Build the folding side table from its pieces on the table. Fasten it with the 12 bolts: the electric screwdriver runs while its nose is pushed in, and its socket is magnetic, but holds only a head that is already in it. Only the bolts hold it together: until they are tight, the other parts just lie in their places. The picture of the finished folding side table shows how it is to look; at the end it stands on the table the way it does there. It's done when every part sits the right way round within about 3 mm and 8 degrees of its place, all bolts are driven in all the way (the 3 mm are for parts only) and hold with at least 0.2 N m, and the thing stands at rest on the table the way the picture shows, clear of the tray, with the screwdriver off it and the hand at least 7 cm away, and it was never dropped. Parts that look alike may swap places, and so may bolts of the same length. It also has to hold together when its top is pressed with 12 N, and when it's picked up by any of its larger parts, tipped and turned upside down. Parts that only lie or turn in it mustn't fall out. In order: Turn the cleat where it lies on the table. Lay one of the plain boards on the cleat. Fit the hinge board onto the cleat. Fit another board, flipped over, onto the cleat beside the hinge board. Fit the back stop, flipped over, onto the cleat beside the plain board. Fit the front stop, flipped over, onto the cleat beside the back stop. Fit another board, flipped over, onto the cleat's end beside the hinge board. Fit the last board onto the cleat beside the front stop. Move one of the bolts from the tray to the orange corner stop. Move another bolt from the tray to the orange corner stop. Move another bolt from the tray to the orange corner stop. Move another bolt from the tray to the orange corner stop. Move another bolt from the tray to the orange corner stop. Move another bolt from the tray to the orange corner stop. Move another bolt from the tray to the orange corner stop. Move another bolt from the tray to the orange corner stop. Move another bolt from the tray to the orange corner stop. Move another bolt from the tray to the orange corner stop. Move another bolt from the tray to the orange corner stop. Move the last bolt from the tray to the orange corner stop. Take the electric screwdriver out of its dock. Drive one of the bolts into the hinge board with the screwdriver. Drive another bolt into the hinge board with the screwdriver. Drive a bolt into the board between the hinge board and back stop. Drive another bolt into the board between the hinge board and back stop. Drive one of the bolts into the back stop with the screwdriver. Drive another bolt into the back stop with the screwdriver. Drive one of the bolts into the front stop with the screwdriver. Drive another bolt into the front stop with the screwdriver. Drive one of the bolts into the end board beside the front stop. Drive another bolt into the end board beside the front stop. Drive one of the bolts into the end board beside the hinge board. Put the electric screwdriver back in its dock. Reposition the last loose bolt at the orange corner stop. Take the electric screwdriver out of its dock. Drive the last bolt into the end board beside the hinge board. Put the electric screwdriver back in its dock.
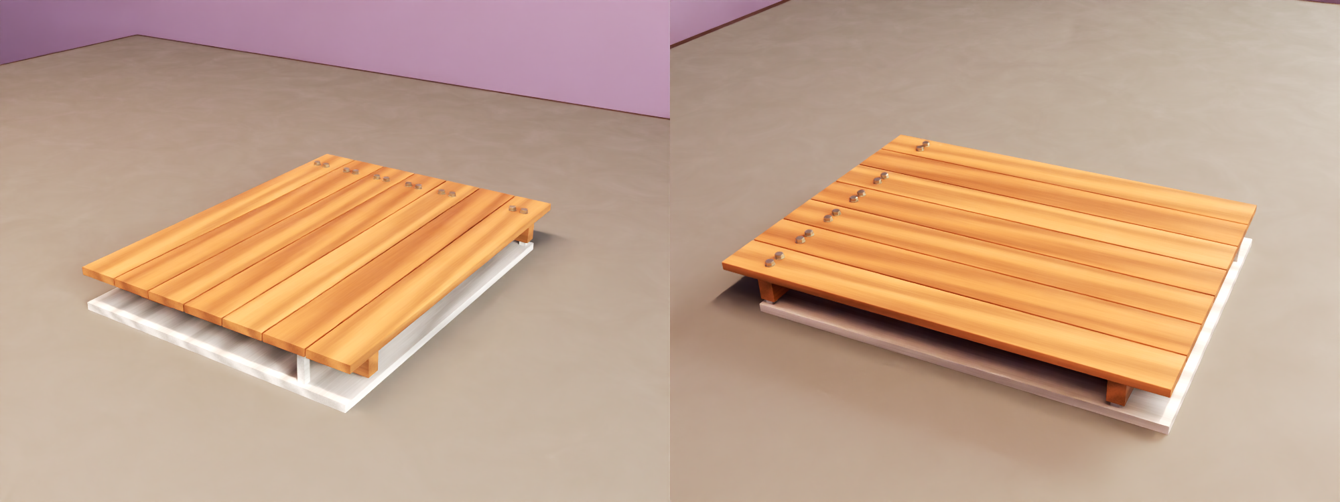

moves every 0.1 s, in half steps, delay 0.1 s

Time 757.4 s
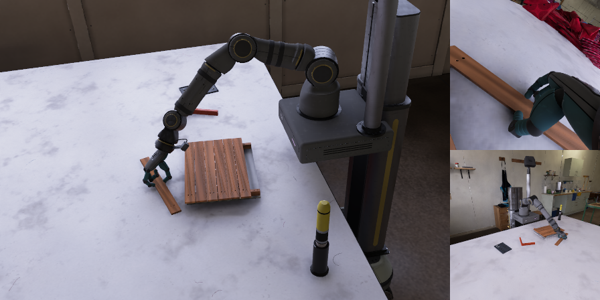C538 R428767555513597477411500454017t515518591i514558592m505538553e501675606

R492430501
R498420500i502487495
R500426500
R502446500
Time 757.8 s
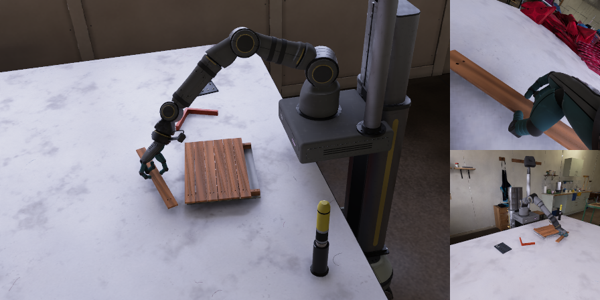C538 R427758555512597477411500454017t515518591i514558592m505538553e502670606

R500468500
hold
Ri502487494
hold
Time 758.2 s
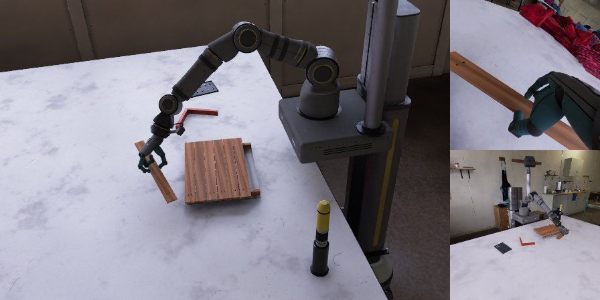C538 R427753555512597477411500454017t515518591i514558593m505538553e504666605

R500498502
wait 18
Rt499511496
hold
hold
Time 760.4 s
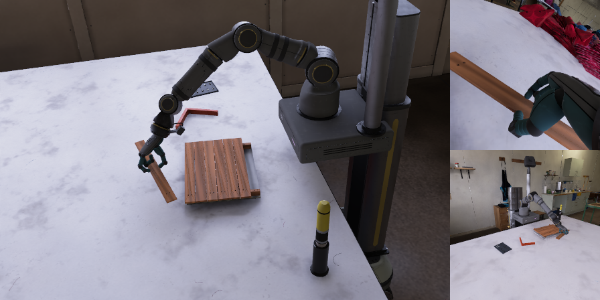C538 R427753555512597477411500454017t514518591i514558592m505538553e504666605

hold
hold
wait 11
R500490500
R500482500
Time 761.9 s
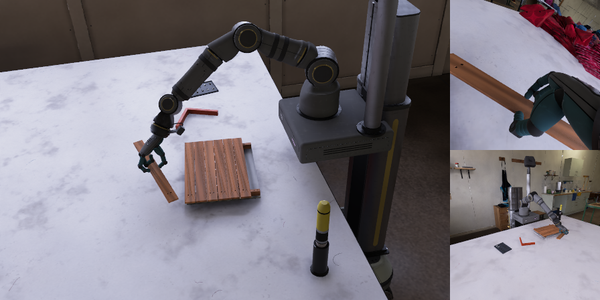C538 R427753555512597477411500454017t514518591i514558592m505538553e504666605

R500470500
R500462502
R500462502
R500466502
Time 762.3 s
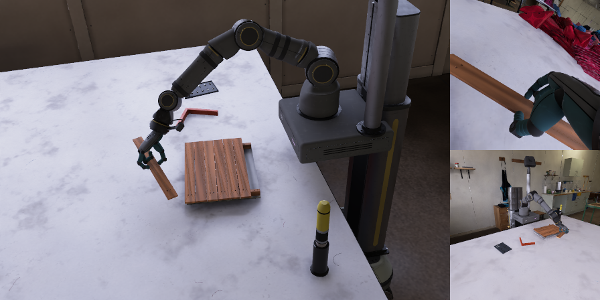C538 R427749555512597477411500454017t513518591i514558592m505538553e505664605

hold
hold
hold
hold
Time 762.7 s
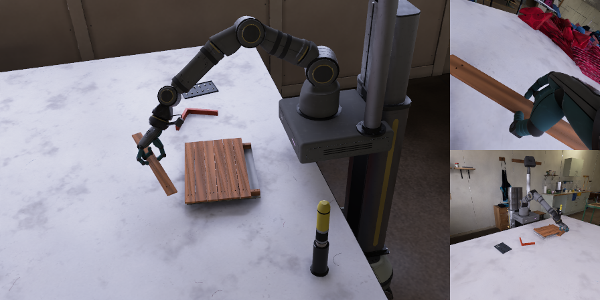C538 R427746555512597477411500454017t513518591i514558592m505538553e507662604

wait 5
B498501500
B491502500
Rt501511496 B479505500
B467508500
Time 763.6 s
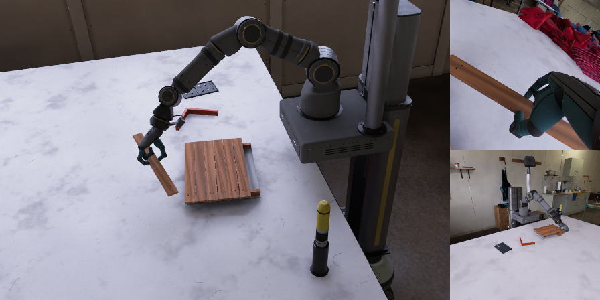C538 R429746555513597477411500454017t513518591i514558592m505538553e508662604

B456511500
B447513500
B439514500
B434516501
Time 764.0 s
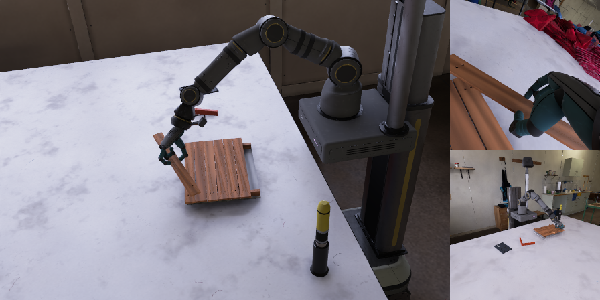C538 R448746554512597477411500454017t514518591i514558592m505538553e524661603

B431516501
B431517500
B433516500
B437515500
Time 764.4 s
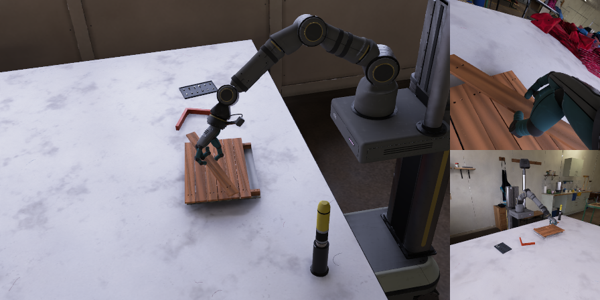C538 R480745551512597477411500454017t514518591i514558592m505538553e559662601

B444513500
B453512500
B463509501
B474506501
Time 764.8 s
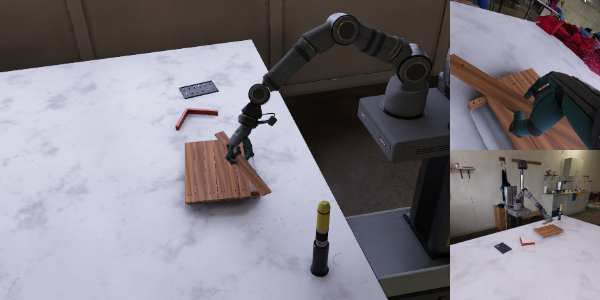C538 R498745550512597477411500454017t514518591i514558592m505538553e576662600

B487503500
R496500502
hold
hold
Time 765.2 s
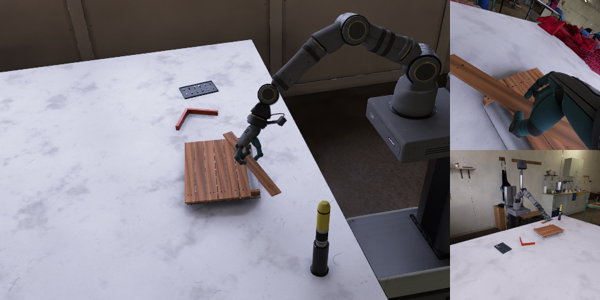C538 R503746550512597477411500454017t514518591i514558592m505538553e583661599

hold
hold
hold
hold
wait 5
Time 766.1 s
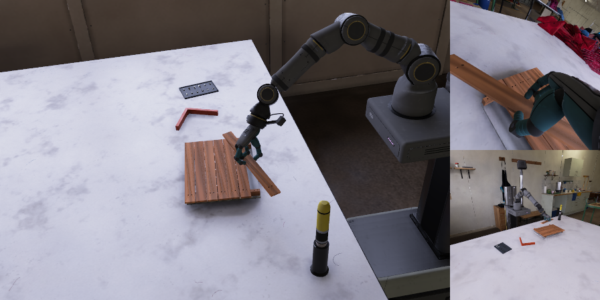C538 R503745550512597477411500454017t514518591i514558592m505538553e583661599

hold
Ri503487493
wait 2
R500498502500502500500
R500498506500504502500i501487494
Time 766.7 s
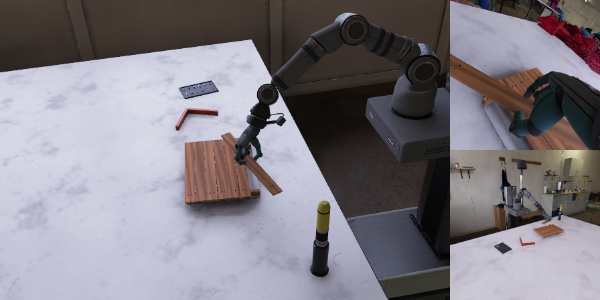C538 R503745550512597477411500454017t514518592i515558592m505538553e583661599

R503496510502508502500
R501496516504514504500
R503494520506518506500
R501492522507520508500
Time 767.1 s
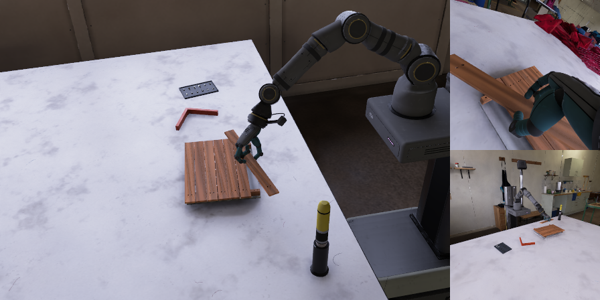C538 R503745552509597478409499459017t514518592i514558592m505538553e584659598

R504490524505522508500
R504492526505522508500
R506492528503522510500
R506494528501520512500
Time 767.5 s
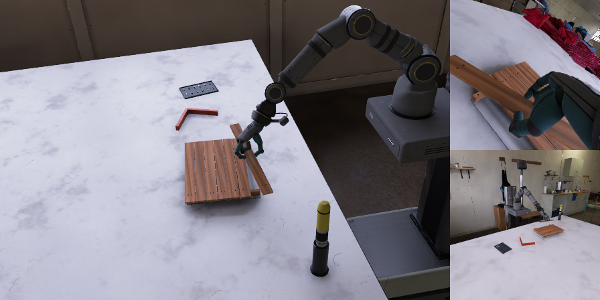C538 R503744555504598480405497468017t514518592i514558592m505538553e586656597

R504498530499520512500
R504500530497518514500
R506504534495518514500
R506506534493516515500t500511495
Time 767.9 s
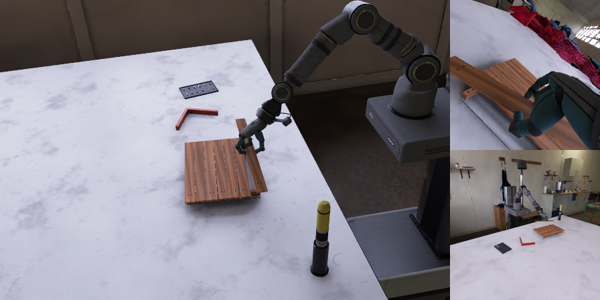C538 R504744560493598479403489480017t514518592i514558592m505538553e589653600

R506508534491514515500
R506512534489512515500
R504516528487508515500
R501524522489506511500
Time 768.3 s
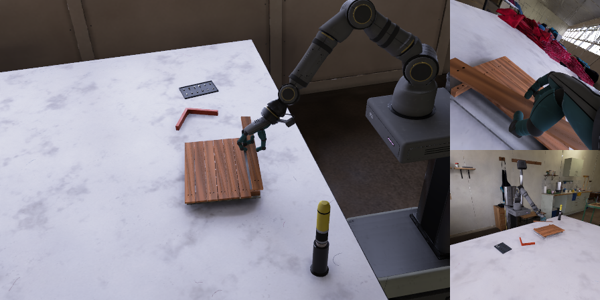C538 R505745564485596476403482487017t514518592i514558592m505538553e589653608

R501530512493504509500
R500530506
R500524502
hold
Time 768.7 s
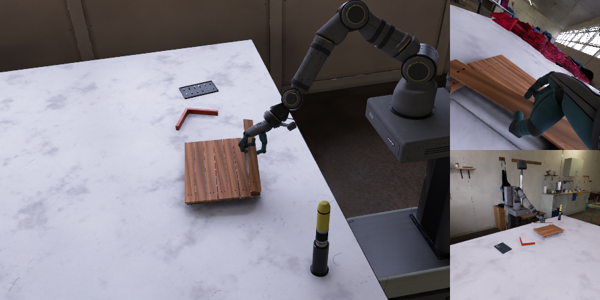C538 R505750566480594472403477490017t514518592i514558592m505538553e586659616

hold
hold
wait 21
R500500500498500500500
R500504502496498498500
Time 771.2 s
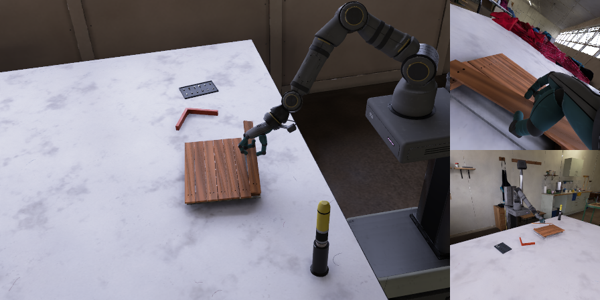C538 R505751566480594472403477490017t514518592i514558592m505538553e586660617

R500510502490498497500
R502518502484496495500
R502526502478496494500
R502530502476494494500
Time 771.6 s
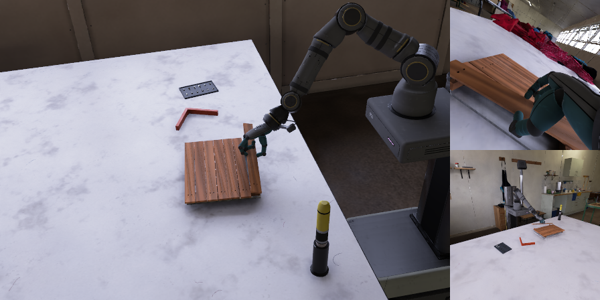C538 R505753566483592466403478490017t514518592i514558592m505538553e585664622

R500530502478496494500
R498526502484496495500
R500522500490498499500
R500518500
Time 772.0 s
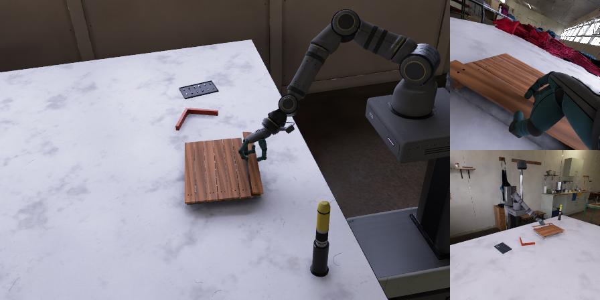C538 R505757566486589457403480490017t514518592i514558592m505538553e585672628

hold
R500506500498500500500
hold
hold
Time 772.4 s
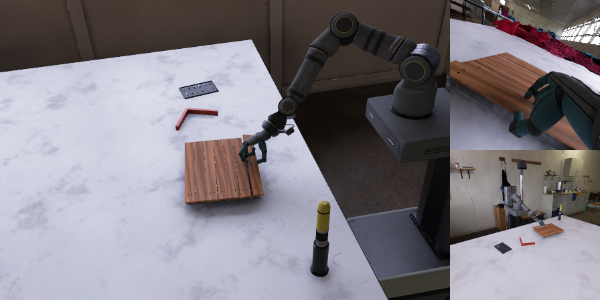C538 R505759565486588455403479490017t514518592i514558592m505538553e584675630

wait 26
Ri502487495
hold
hold
hold
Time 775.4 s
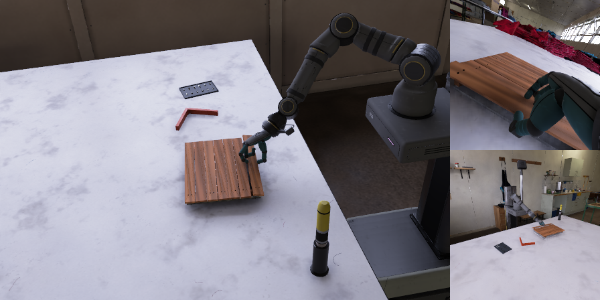C538 R505759565486588455403479490017t514518592i514558593m505538553e584676630

hold
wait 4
Ri503487494
hold
hold
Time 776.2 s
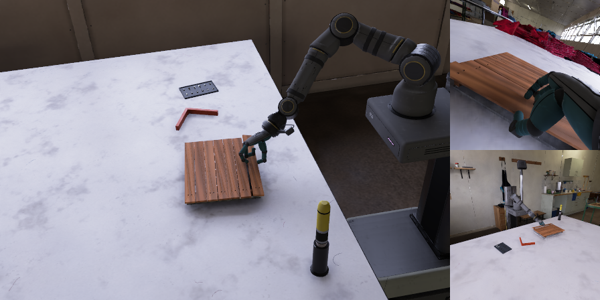C538 R505759565486588455403479490017t514518591i514558593m505538553e584676630

hold
hold
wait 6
Ri501487493
hold
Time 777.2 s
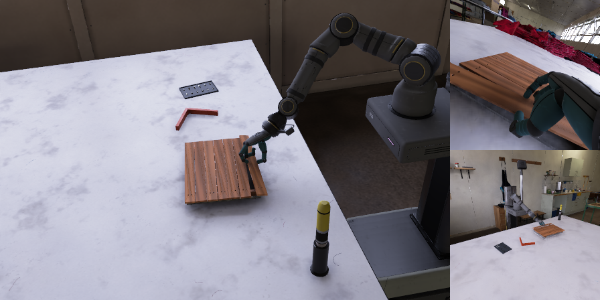C538 R505759565486588455403479490016t514519591i516558593m505538553e584676630

Rt501511495
hold
hold
hold
